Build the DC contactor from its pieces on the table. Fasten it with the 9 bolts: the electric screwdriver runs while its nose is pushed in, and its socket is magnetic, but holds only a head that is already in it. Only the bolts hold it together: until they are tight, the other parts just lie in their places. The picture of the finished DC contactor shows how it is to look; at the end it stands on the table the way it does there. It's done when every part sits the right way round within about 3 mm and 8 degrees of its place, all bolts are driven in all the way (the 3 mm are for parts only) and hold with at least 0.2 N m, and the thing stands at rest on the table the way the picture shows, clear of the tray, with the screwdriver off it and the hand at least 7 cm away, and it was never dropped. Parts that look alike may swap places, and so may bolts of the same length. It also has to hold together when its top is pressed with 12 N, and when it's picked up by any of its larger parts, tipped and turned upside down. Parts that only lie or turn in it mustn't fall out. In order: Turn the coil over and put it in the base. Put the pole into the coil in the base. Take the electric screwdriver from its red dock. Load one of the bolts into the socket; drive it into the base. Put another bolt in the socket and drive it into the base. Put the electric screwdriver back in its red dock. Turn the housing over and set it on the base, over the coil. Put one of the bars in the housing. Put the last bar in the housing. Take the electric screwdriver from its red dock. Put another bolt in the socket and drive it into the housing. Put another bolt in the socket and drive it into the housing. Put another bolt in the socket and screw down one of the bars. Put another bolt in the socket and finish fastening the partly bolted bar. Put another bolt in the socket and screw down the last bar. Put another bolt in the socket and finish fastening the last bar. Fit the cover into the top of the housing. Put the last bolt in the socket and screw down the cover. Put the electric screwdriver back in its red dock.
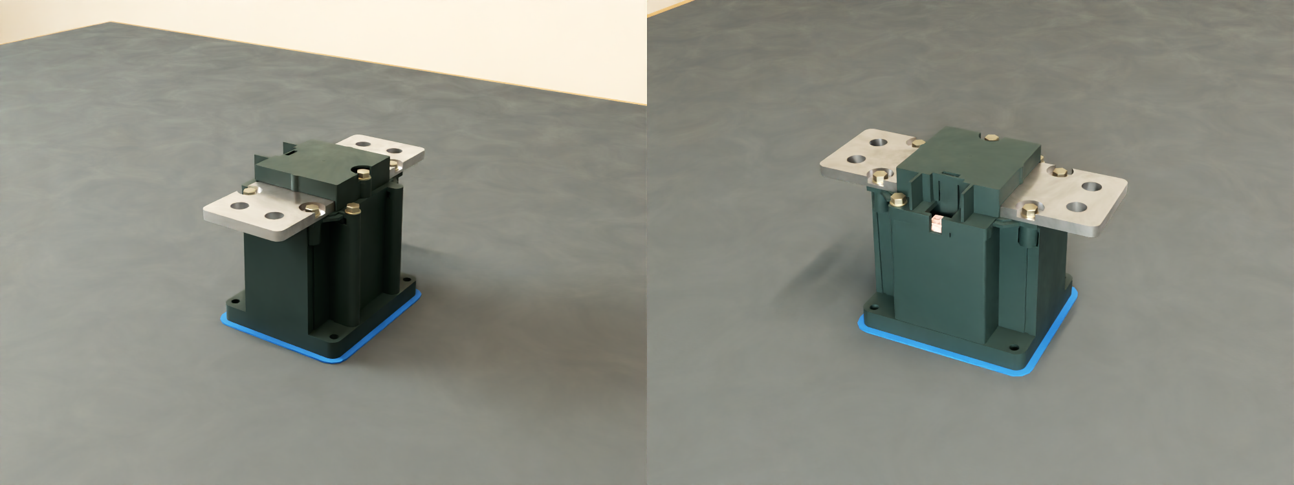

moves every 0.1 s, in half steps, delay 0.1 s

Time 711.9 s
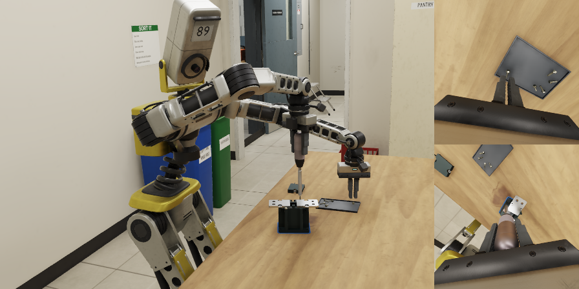C514 R563601613500600500558500418035e514534561 L618658649500600501401500513007e565587694

hold
L500500500
hold
hold
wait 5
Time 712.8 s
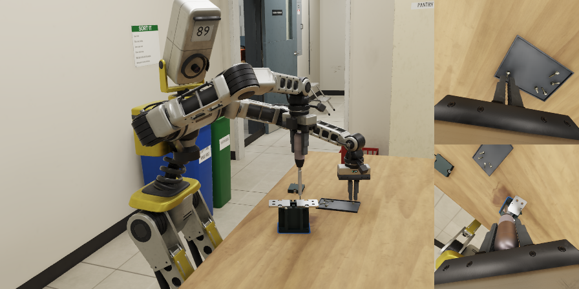C514 R563601613500600500558500418035e514534561 L618659649500600500401500513007e565587694

hold
hold
hold
hold
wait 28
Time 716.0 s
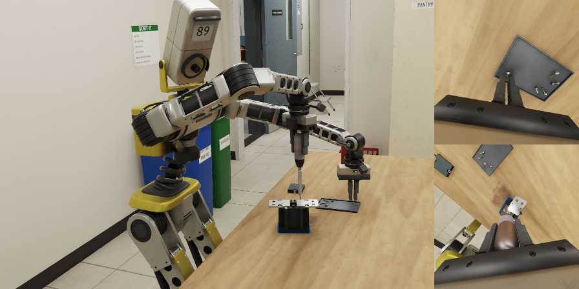C514 R563601613500600500558500418035e514534561 L618659649500600500401500513007e565587694

hold
hold
hold
hold
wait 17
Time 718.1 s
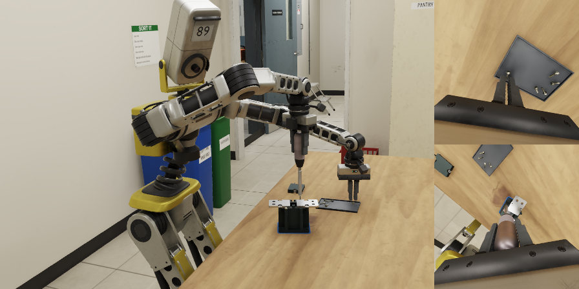C514 R563601613500600500558500418035e514534561 L618659649500600500401500513007e565587694

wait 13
L500502500
L500506500
R500500497 L499512499500502500500
R500502497 L497510497
